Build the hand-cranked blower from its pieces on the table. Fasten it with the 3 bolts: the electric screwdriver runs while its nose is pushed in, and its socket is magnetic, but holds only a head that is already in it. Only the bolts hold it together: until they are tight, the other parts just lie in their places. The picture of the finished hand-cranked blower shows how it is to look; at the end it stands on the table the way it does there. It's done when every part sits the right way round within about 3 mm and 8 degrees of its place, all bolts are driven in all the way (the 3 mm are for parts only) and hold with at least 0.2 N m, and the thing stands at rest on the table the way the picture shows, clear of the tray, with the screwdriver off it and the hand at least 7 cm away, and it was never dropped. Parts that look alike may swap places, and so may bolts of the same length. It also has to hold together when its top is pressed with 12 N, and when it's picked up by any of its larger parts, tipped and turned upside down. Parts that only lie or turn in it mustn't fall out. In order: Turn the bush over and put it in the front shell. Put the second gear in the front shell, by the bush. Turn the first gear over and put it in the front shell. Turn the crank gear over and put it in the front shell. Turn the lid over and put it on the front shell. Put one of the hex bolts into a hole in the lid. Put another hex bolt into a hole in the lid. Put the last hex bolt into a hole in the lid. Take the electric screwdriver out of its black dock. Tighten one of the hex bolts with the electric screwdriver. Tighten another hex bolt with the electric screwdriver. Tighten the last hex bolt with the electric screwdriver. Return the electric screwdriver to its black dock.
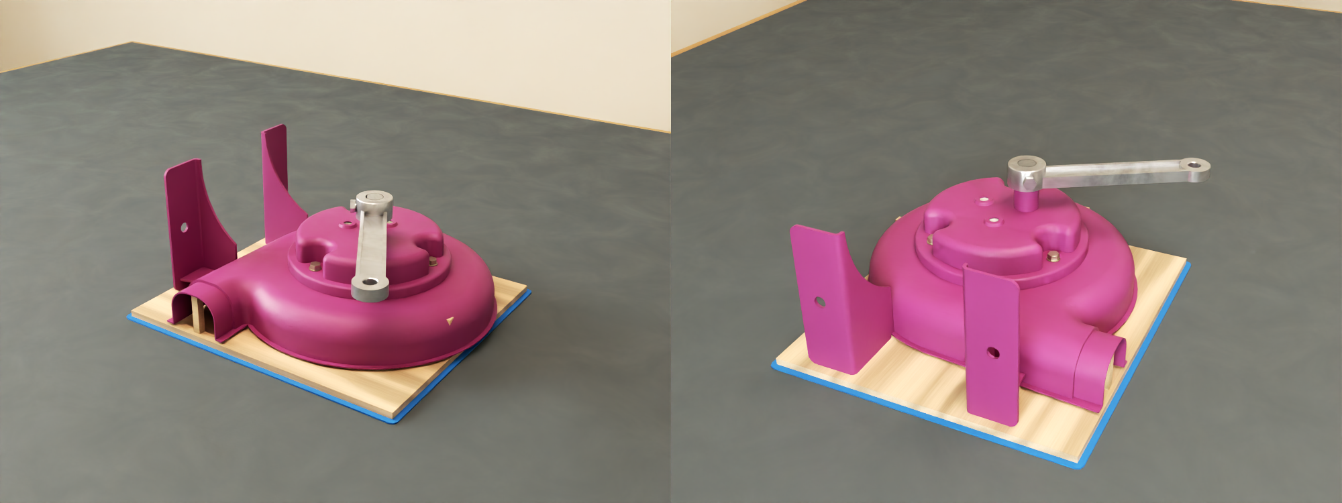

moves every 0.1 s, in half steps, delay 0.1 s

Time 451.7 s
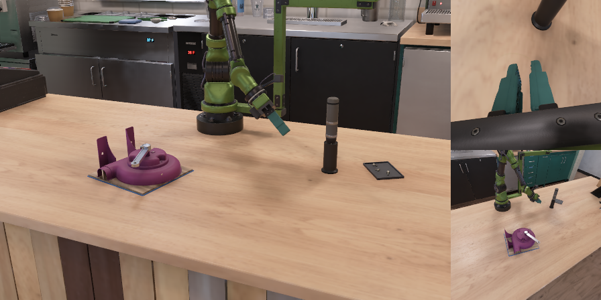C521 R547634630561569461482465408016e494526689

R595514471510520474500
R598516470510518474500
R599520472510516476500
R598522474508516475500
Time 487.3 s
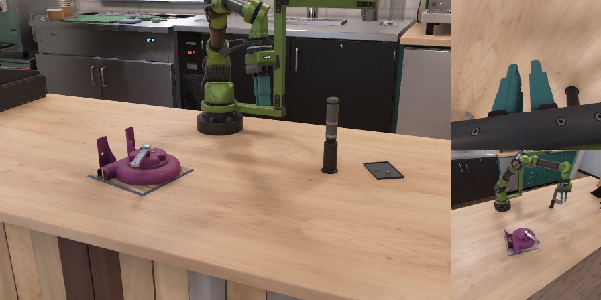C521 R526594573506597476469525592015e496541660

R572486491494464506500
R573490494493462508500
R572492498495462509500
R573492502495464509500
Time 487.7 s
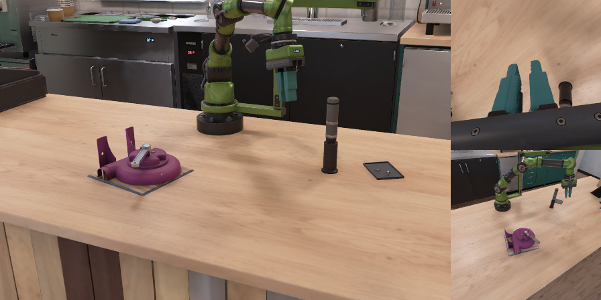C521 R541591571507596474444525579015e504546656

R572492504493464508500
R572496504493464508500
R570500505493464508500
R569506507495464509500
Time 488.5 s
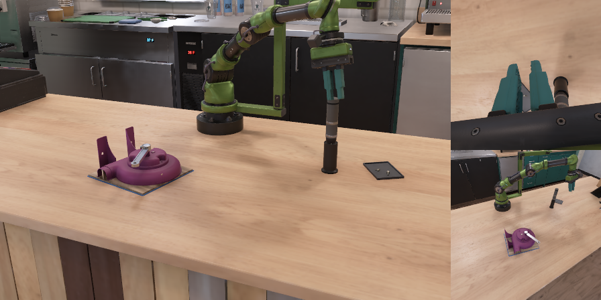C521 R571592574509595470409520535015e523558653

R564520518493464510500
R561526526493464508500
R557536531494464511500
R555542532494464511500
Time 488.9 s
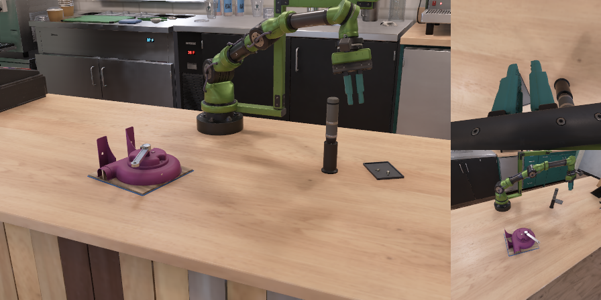C521 R585597579510594468401513509015e530562654

R557552533493464510500e504502501
R552558533493464510500
R546562533493466510500e497504495
R540568538493468510500
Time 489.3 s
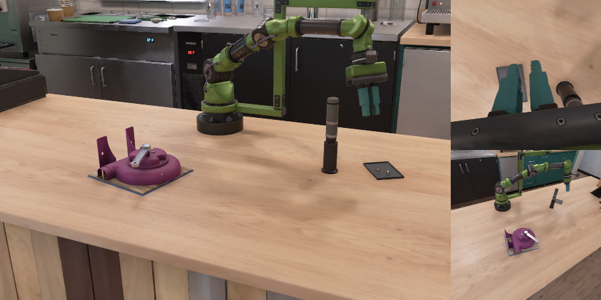C521 R597608586511594466402505481015e532562655

R530576543495468509500e490500493
R523584545495468509500
R520590544493470508500
R520588544495472509500
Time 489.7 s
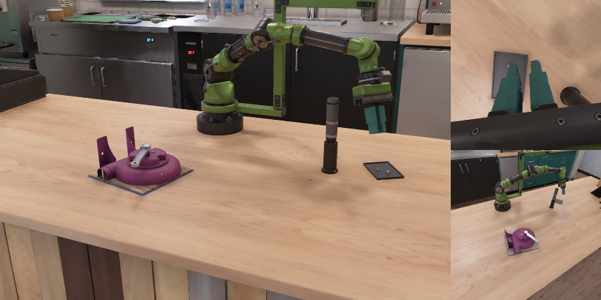C521 R604624594512593465409496458015e530562654

R519580540495476509500
R516560528496482507500e511520493
R512540516497488503500
R504522508
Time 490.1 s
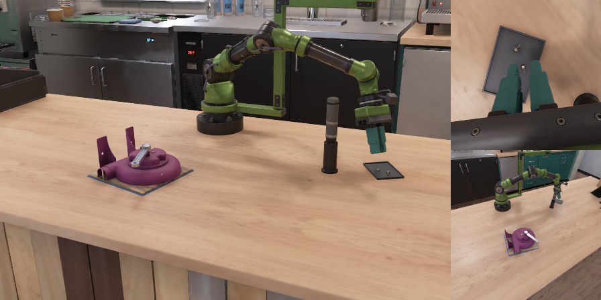C521 R608641603513592463419488443015e532565654

R501508503500498500500
R500500500
hold
hold
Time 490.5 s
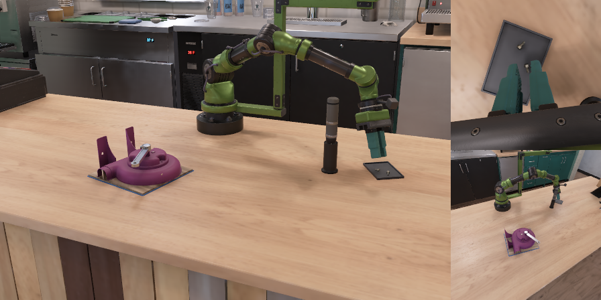C521 R608643603513592463420488441015e532566653

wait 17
R501502498
R502512494
R503522490
R506528489
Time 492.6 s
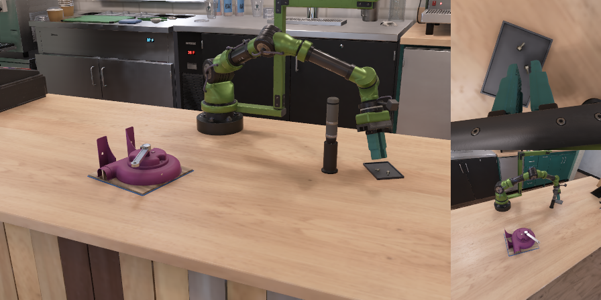C521 R609645603513592463420488441015e533567653

R506526489
R502520492
R502514494
R504514495
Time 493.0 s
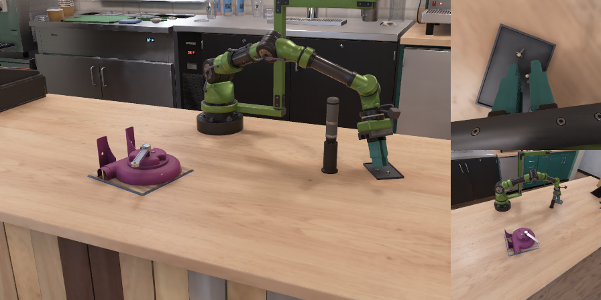C521 R609650601513592463420488441015e535571652

R504512495500500500496
R501506496
R500502500500500500496
hold
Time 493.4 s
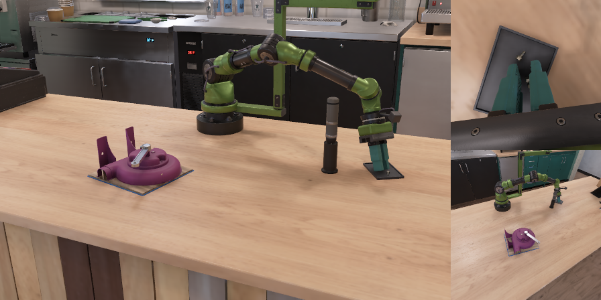C521 R610652600513592463420488441015e535573651

R500500500500500500497
hold
hold
hold
R500500500500500500497
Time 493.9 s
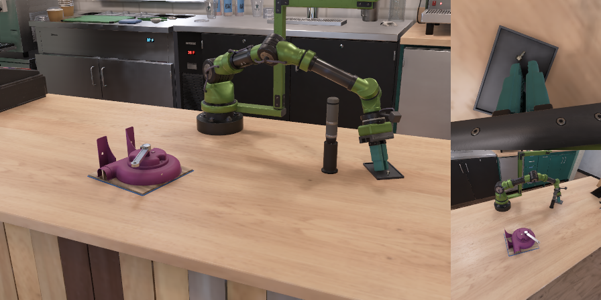C521 R610652600513592463420488441009e535573651

hold
hold
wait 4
Re518482522
hold
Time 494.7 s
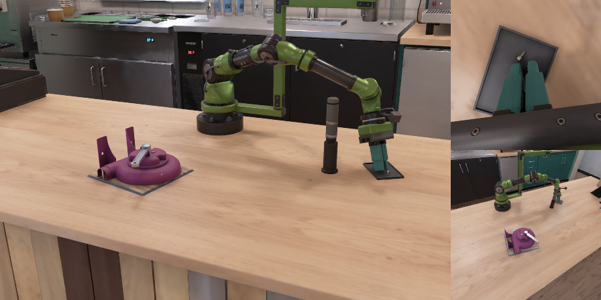C521 R610652600513592463420488441008e535573651

hold
hold
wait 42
R498496499
R498490499
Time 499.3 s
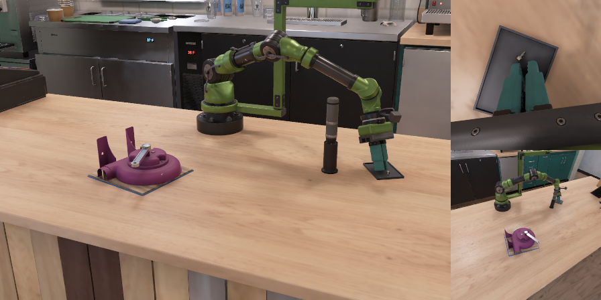C521 R610652600513592463420488441008e538571654

R497482503500502500500e491494495
R494474506499504502500
R477470514499510504500e478478495
R461468525500516506500e468468496
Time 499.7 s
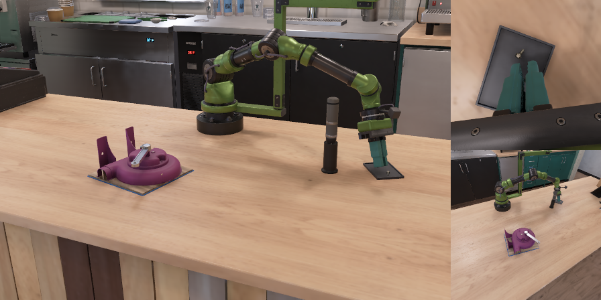C521 R609648601513592463419488442008e536569654

R441472540499524510500
R425478552496530513500
R411480556496534513500e472438529
R409478557496536513500
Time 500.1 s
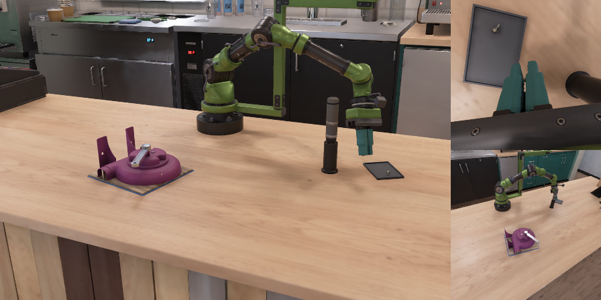C521 R597642608500592460412481456008e530559656

R413480550495536515500
R418482541493536515500e482470517
R423484537493536515500
R427486533491536514500
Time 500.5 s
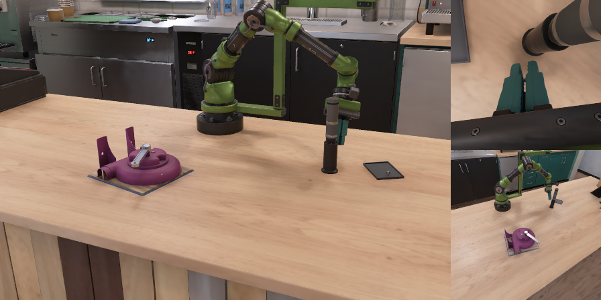C521 R579638619481589458406471481008e525549662

R427486532489534515500e494480519
R425486527489534515500e487488507
R426486523487534515500
R426486521485534514500
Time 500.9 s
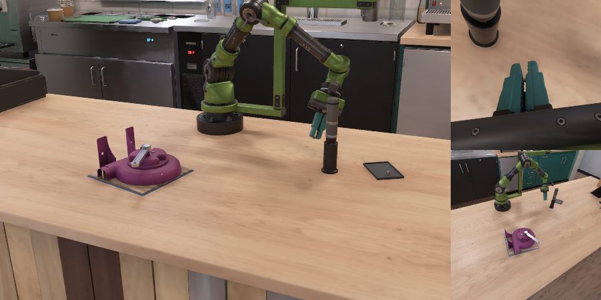C521 R563635626462583459408461507008e522544665

R428486517483532515500e494490511
R427488513483532515500
R426488508483530515500
R426488508481530515500
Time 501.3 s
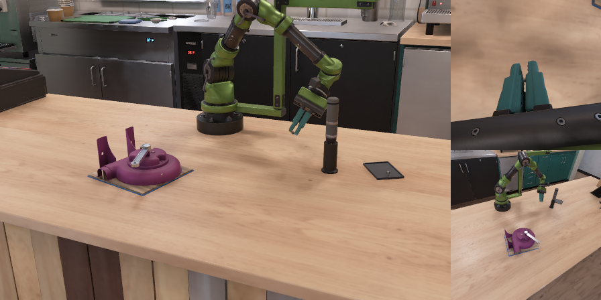C521 R547632629444573460417455534008e520542667

R427490506479528514500
R426492502479528514500
R425492499478528516500
R424492495476526516500
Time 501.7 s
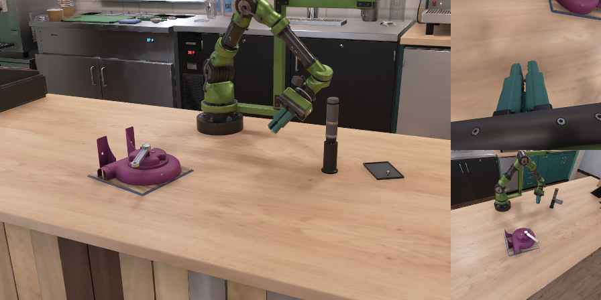C521 R531630630429561464432454557008e520540669

R421494492476524516500
R416494488474524517500
R410496486474522517500
R406500485474522517500
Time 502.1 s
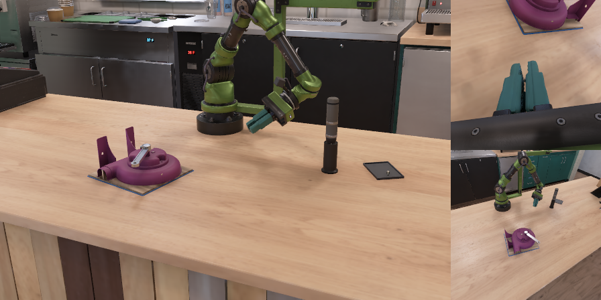C521 R514628629416545469450460576008e519541668

R405500481474520517500e486516472
R407496477474518517500
R403498474474516515500
R400500471476514516500
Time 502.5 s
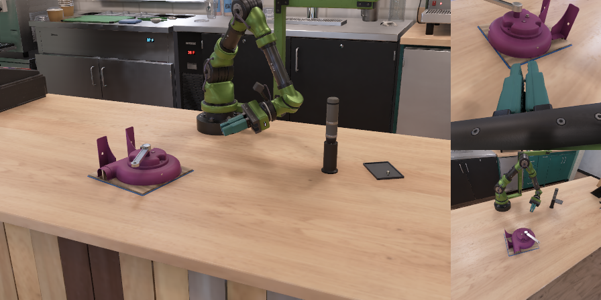C521 R494628625407528475467471590008e516544662

R399502468477512514500
R400500464477510514500
R396502465479510514500
R391506468481508515500
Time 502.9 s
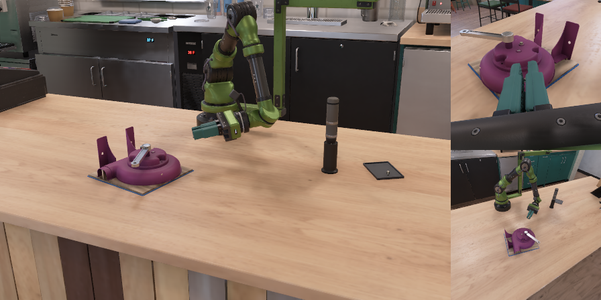C521 R472628618403514480478485596008e512548656

R402506471481508513500
R420504475482506509500
R443502480487504507500
R462500488492502506500
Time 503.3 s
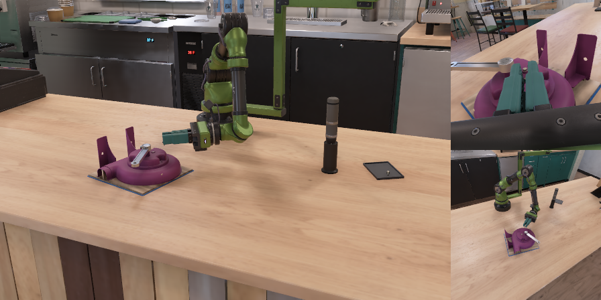C521 R451629612401502485485497599008e506555648

R481500494497502503500
R494500498
hold
hold
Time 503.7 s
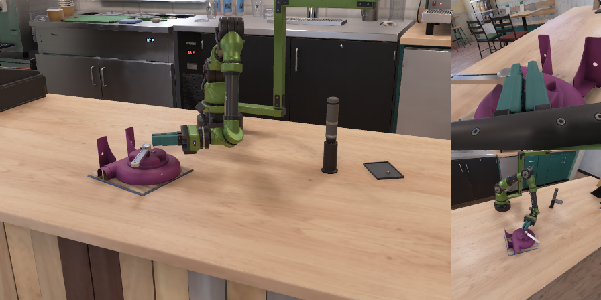C521 R446629610401499487487500599008e504557647

hold
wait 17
R499504497
R497506495
R497506495
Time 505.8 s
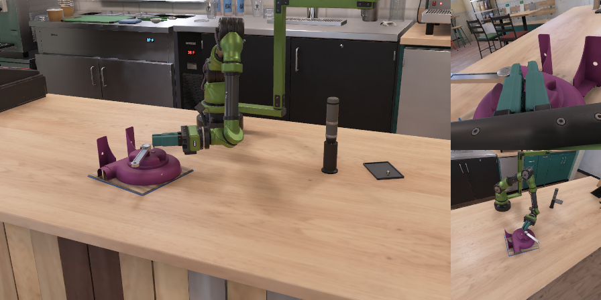C521 R446629610401499487487500599008e504557647

R497506497
R497506497
R497506497
R499506497
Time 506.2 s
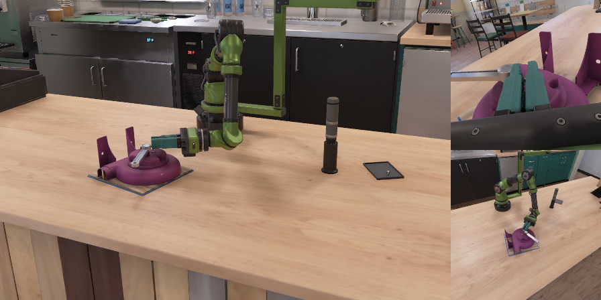C521 R445631609401499487487500599008e504559646

R501506498
R502506501
R502506501
R500508500
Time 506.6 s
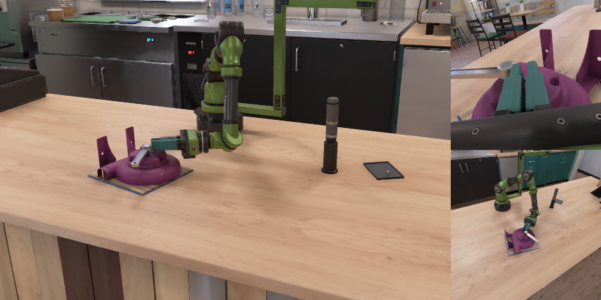C521 R445632609401499487487500599008e504560645

R500508500
R500506500
R502506501
hold
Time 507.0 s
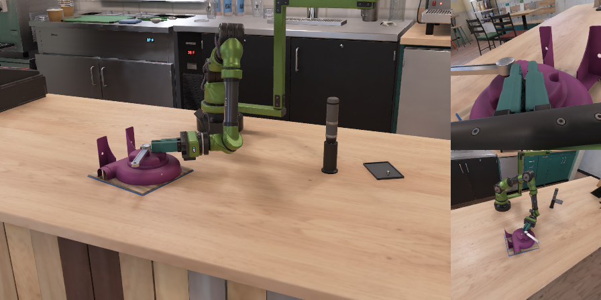C521 R445633609401499487487500599008e504561644

hold
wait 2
Re562508509
hold
R501498498498500499500
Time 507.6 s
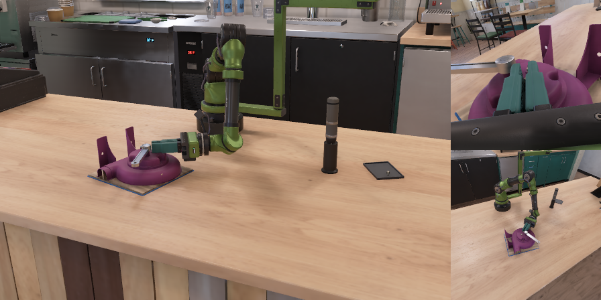C521 R445634609401499487487499599008e509562645

hold
hold
R502500501500500500505
hold
hold
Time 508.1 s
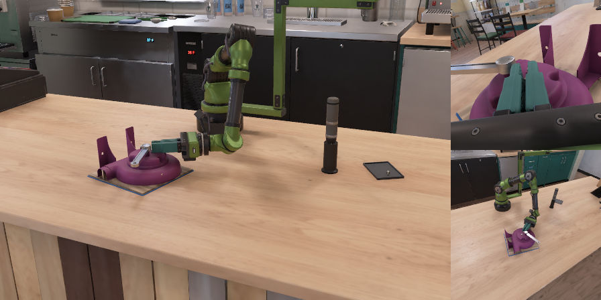C521 R445634609401499487487500599008e512563645

hold
hold
R500498500
R500494500
R500486500
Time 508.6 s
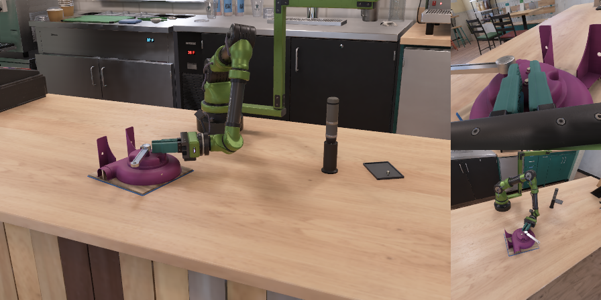C521 R446634609401499487487500599013e512562645

R501480503
R503474503
R503472503
R503476503
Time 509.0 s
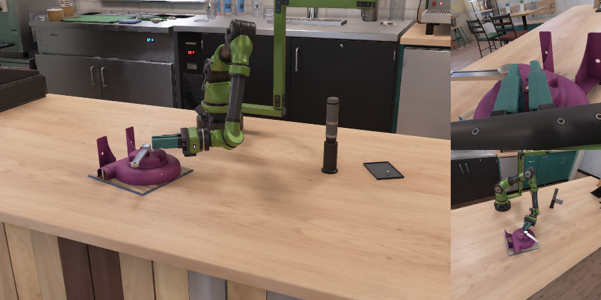C521 R446630609401499487487500599013e512559647

R502484501
R502492501
hold
hold
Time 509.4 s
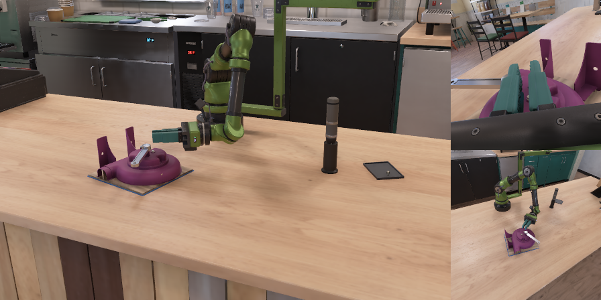C521 R446626609401499487487500599013e512556649

hold
Re537510508
hold
hold
